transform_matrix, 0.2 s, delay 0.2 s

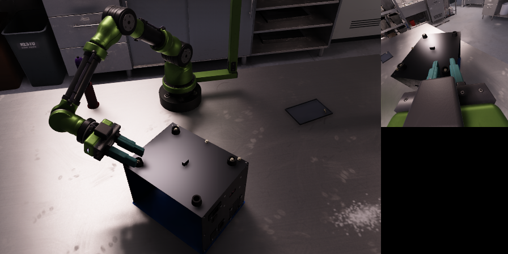R 473 -155 969, 48 82 -30, 86 -50 0, 28. Camera 1039 -63 1587, -72 7 -69, 13 99 -4
matrix: 0.154 0.864 0.479 0.473 0.261 -0.503 0.824 -0.155 0.953 -0.002 -0.303 0.969; gripper: 0.028

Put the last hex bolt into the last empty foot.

matrix: 0.154 0.864 0.479 0.473 0.261 -0.503 0.824 -0.155 0.953 -0.002 -0.303 0.992
